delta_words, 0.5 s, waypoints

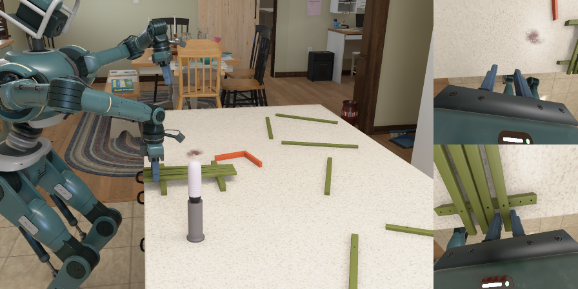R -198 582 1304, -1 100 0, 25 0 -97, 21. L -194 360 1753, 17 98 -2, -11 0 -99, 36. Base. Camera 622, 0 34 94, 100 0 0

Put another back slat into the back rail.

R up 95 tipright 1 open 15 L right 0 B500500500
